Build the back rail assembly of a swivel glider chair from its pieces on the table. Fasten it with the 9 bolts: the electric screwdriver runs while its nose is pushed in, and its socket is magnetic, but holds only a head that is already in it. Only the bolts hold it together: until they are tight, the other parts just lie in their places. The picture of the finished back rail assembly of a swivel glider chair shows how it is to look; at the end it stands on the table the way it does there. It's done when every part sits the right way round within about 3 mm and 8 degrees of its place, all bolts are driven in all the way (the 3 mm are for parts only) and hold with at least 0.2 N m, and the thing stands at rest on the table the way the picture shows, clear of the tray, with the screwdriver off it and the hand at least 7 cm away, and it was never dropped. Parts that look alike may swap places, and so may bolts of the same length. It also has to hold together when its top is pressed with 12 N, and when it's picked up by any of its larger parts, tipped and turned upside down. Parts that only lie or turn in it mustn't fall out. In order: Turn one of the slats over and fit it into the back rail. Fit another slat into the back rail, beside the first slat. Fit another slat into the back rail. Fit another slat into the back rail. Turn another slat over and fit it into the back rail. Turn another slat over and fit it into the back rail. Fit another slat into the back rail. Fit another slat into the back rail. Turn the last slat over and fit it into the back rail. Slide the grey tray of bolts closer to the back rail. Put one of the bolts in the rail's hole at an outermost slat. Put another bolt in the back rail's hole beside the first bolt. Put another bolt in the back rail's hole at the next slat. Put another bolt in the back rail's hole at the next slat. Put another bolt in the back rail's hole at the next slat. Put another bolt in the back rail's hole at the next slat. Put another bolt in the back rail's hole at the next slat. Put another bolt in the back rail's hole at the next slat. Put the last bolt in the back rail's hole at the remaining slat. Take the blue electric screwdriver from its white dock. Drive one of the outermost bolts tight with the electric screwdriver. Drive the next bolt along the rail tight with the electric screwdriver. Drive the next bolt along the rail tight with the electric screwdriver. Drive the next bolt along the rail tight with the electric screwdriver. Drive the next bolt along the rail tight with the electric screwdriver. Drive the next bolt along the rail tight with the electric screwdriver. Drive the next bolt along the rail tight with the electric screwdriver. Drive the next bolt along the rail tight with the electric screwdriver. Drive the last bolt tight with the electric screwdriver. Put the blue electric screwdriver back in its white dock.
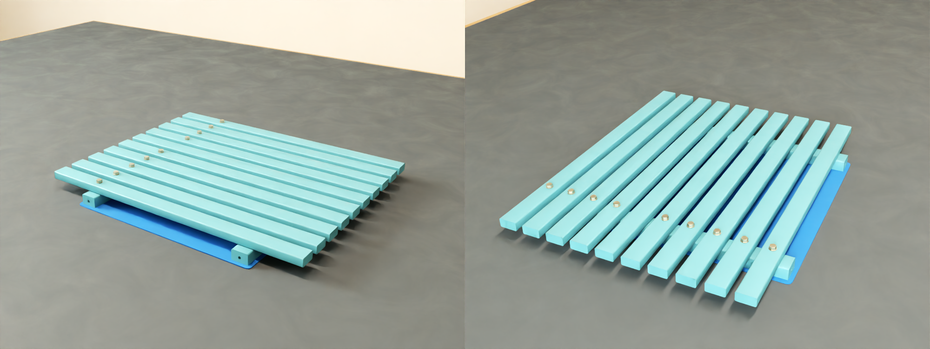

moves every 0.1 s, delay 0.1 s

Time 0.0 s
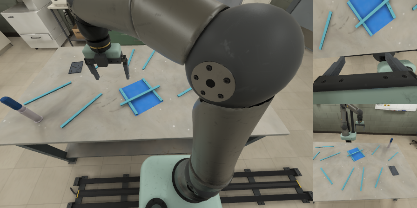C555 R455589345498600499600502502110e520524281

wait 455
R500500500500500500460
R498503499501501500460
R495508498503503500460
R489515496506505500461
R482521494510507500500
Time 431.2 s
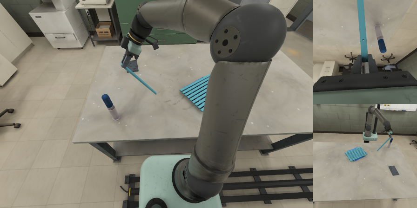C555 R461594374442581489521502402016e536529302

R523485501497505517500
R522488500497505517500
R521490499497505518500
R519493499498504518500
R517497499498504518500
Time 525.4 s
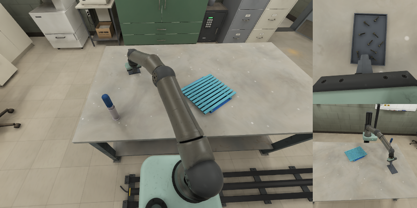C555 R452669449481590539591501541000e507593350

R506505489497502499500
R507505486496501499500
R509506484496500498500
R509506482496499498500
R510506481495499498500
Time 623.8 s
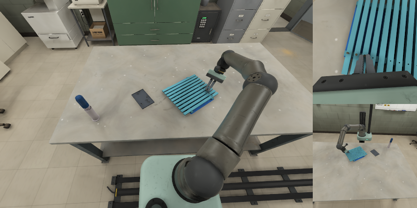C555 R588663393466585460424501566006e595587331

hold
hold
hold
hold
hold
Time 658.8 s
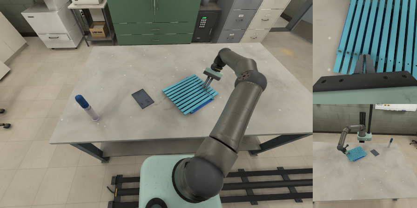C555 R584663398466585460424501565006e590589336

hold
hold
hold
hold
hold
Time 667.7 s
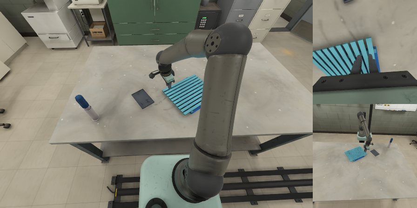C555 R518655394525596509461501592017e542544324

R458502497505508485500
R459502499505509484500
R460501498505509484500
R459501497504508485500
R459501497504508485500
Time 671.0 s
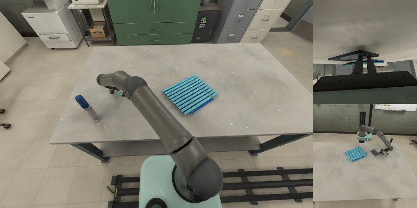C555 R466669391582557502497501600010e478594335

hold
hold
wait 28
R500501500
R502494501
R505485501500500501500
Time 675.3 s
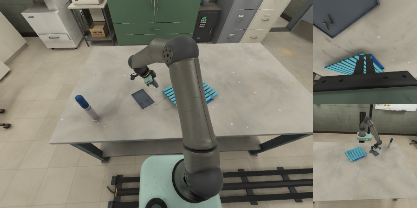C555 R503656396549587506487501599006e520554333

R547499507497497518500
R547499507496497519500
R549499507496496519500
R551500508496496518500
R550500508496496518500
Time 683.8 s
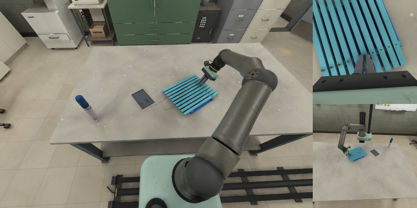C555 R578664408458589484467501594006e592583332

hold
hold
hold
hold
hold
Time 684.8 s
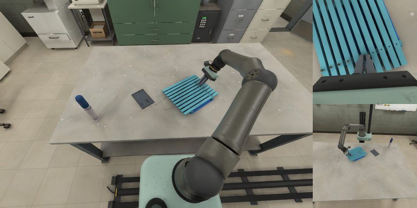C555 R578664408458589484467501594006e592584332

R500500500
hold
R500499500
R500495500
R499490500
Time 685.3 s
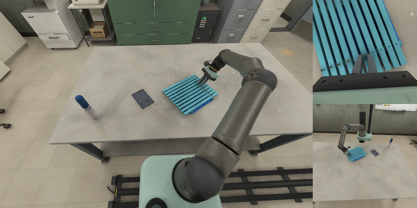C555 R578664408458589484467501594013e592584332

R500489500
R500491500
R500495500
R500498500
hold
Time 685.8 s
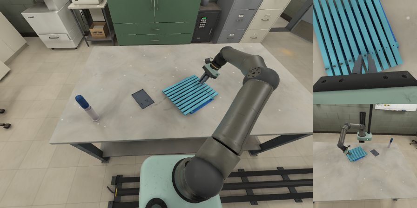C555 R578660408458589484467501594013e592581331

hold
hold
hold
hold
hold
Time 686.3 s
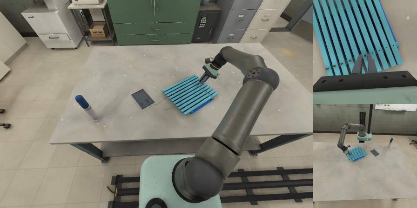C555 R578660408458589484467501594013e592581331

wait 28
R499497500
R495491498
R488486495501502498500
R478484491502505494500
R470487488503508491504
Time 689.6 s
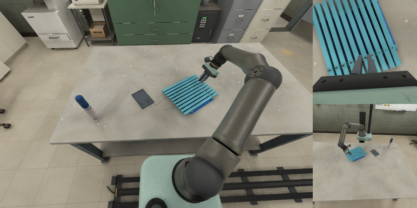C555 R575656407459590485468501595013e591577329

R465494487503511488500
R464500486503512487500
R464501486502512486500
R465501486501512486500
R464500487501511486500
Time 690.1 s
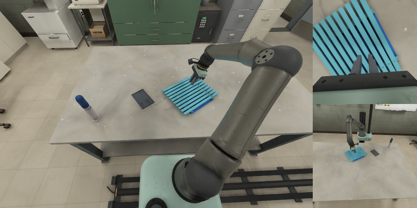C555 R556653400478597496488501599017e578555322

R464500487500511486500
R464501488500512486500
R465501487499512486500
R465501486498512486500
R464501487498512486500
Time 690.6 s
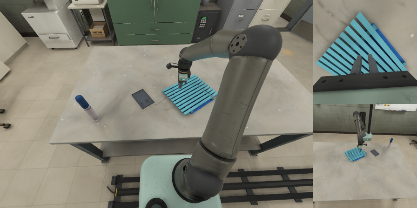C555 R537654392504600499511501599017e554544321

R464502487497512486500
R464503486496512487500
R464503486496512487500
R464502486495512487500
R465501486494512487500e469517514
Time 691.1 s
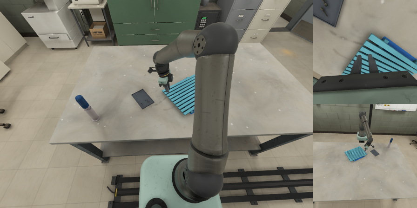C555 R517655385528595489533501594017e533545326

R465501486494512487500
R465501487493512487500
R464502487493512488500
R465503487492512488500
R465503486492511489500
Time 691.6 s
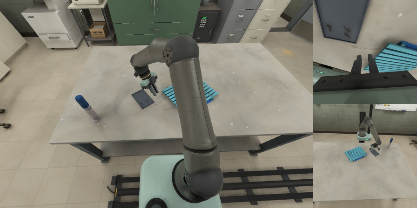C555 R497656378545584470555501584017e515557333

R465503486491511489500
R466503486491512490500
R468507488492511491500
R475511490493508493500
R485513494496504497500
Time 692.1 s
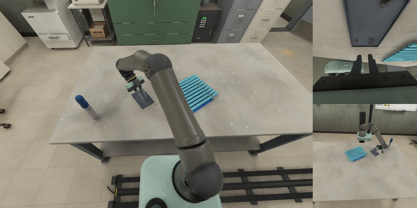C555 R478658370551568447572501570017e499575340

R495512498498502499500
hold
R500502500
R500500500
hold
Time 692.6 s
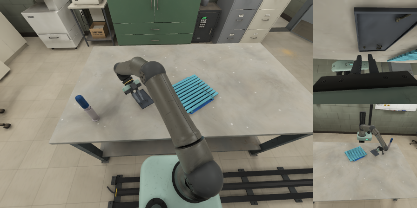C555 R474662369551564442575501567017e496582341

hold
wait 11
R500504499500499500493
R501511499
R502514499500499500500
R502513499
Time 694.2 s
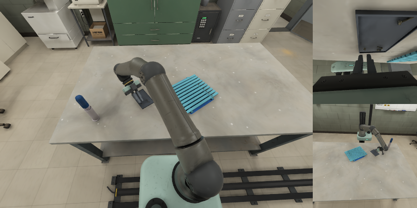C555 R474665369551564443574501567010e495583342

R500509499
hold
R500503500
R500503500500500500490
hold
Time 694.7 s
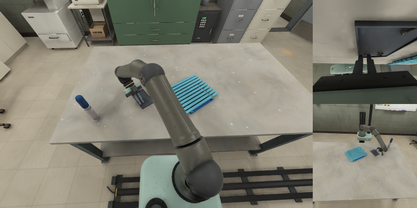C555 R475668369552563443573501568010e495585342

hold
hold
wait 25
R501500500
R503493501
R507483504501501501500
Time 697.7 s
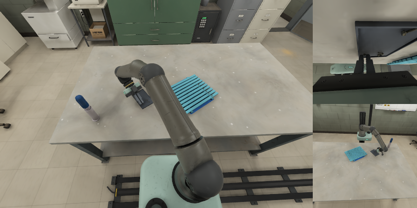C555 R475668368552563443574501568006e495585342

R513474507503504503500
R519474510505508504500
R523481511507512505500
R525490511508515506500
R525496512509515506500
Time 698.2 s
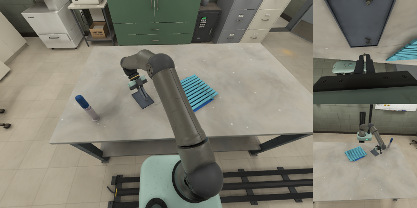C555 R483657373542570442581501559006e505572341

R525499512509515505500
R524500512509515505500e530482497
R524500511510515505500
R524500511510515504500
R524499510510515503500
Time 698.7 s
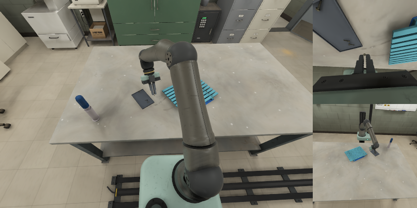C555 R496656379517583447594502534006e520562339

R525499511511515502500
R525499511511515502500
R523499512511515501500
R523499512511515500500
R523499511511515500500
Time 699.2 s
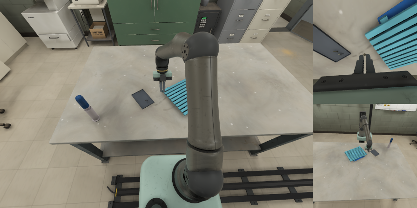C555 R510656385501593463600501506006e531553333

R524500511511515500500
R525500511510515499500
R524500511510515498500
R524500511511515497500
R523500511511514497500
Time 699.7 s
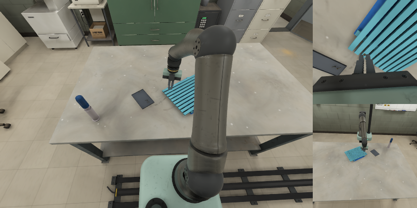C555 R523656392494598483597502477006e536547327

R523500510510514496500
R524499510510515495500
R523499511510515495500
R524499511509515495500
R525499512509515494500
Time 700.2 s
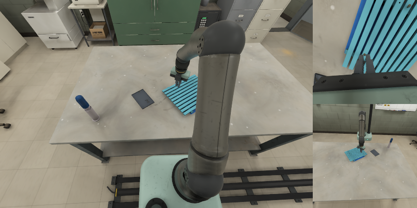C555 R536655398500600503587502451006e537543323

R526500511509515493500
R525500511508515493500
R524500511508515492500
R524500511508515492500
R524499511507515491500
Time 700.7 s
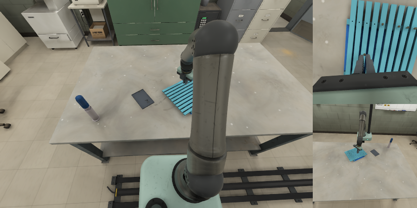C555 R550655404515597517570501428006e532543323

R525499511506515491500
R524501511506514491500
R524501511506514490500
R523503511505514490500
R521509509504513491500
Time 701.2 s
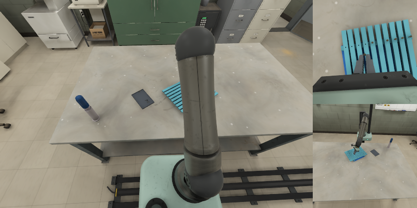C555 R564655410536591521547502412006e522548328

R517514507503510493500
R509516504501506496500
R503513502
R501507500
R500502500501500500500
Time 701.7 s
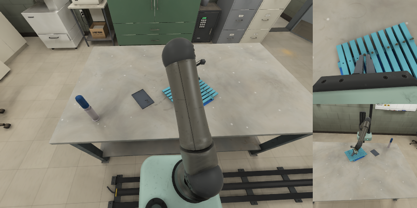C555 R571662413548586518533501406006e516558335

hold
hold
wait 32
R500501500
R500503500
R500504500
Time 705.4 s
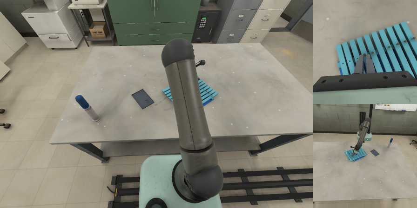C555 R571663413548586518533502406006e515558335

R500503500
hold
hold
hold
hold
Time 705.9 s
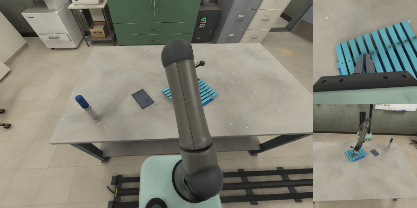C555 R571664413548586518533502406006e515559335

R500500500
hold
hold
hold
hold
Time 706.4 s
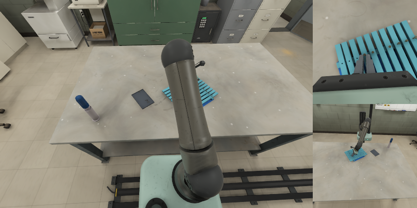C555 R571664413548586518533502406006e515559335

hold
hold
hold
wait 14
R500501500
R500502500
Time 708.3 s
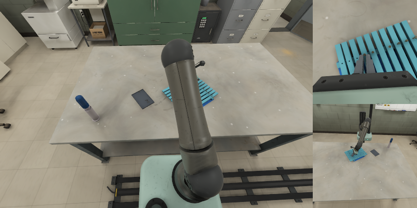C555 R571664413548586518533502406006e515559335

hold
hold
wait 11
R500500500500500500514
R500500500500500500507
hold
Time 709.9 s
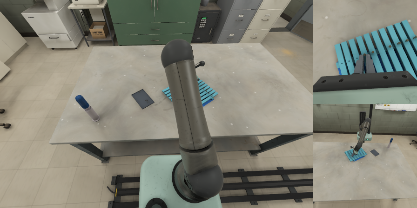C555 R571664413548586518533502406019e515559336

hold
hold
R500497500
R500492500
R500490500
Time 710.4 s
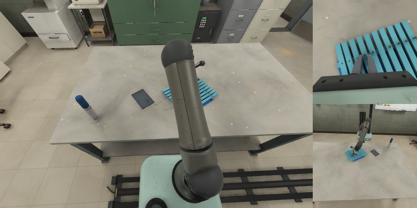C555 R571663413548586518533502406013e515559335

R500490500
R500494501
hold
R500500500
hold
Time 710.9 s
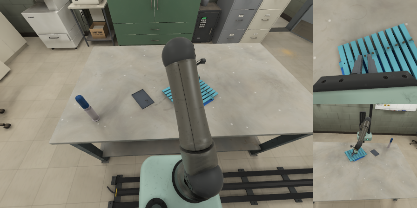C555 R571660413548586518533502406013e515557334

hold
hold
hold
hold
hold
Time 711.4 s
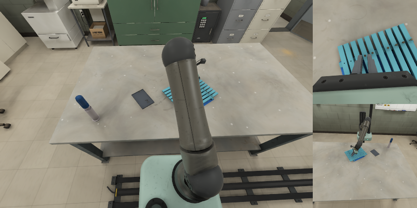C555 R571660413548586518533502406013e515557334

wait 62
R500499500
R497493499
R493487497499500501500
R482485492498501506500
R472487487497502511504
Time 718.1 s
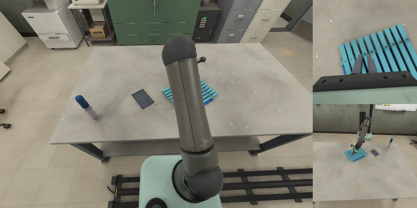C555 R569656412547587517533501405013e515555332

R467491485495502514500
R464498486494503516500
R463501487495503517500
R464502486495503517500
R465502485495503517500
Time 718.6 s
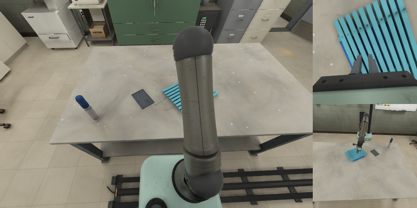C555 R550653405522597508528502404017e522547326

R464502486495503518500
R463502485495503518500
R464502485496503518500
R464502485496503518500
R464502485496503518500
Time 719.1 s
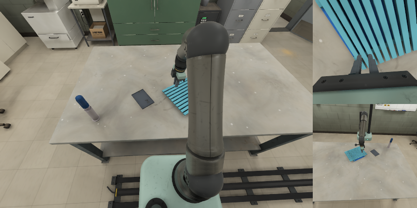C555 R530654397489599500522502402017e528544323

R463502485496503518500
R463501486497503518500
R465503485497503518500
R466503485497503518500
R465503485497503518500
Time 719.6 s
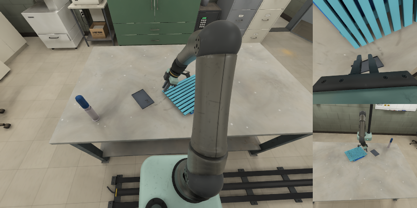C555 R510655388457590495516502401017e535543323

R463503484497503518500
R463503484497503518500
R465503485498503518500e517509507
R469507487498503516500
R475511489499503513500
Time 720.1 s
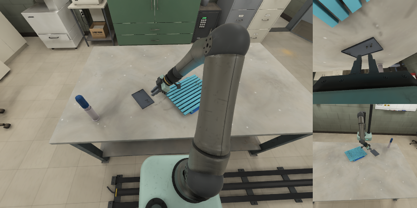C555 R491657380430571494510501400017e542545325

R484514493499501508500
R494513497499500504500
R498508499
hold
hold
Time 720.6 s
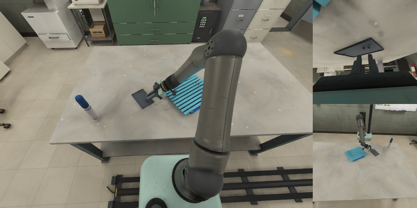C555 R485662378423563494508501400017e546551331

hold
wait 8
R500501501500501500493
R501507502
R502513502500502500500
R502513502
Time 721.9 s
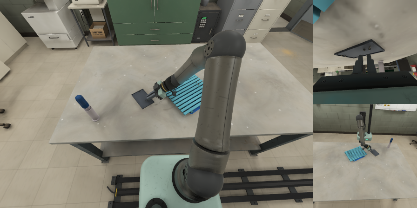C555 R485664378423563495507501400010e546552331

R500510500
R497505499
R496502498
R496501499
R496502499
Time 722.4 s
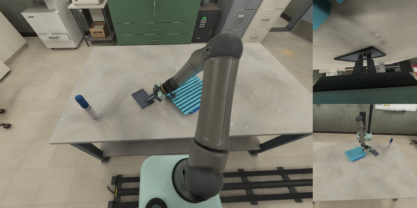C555 R484668378423563496505501400010e547554334

R495502499
R496501500
R498501500
hold
hold
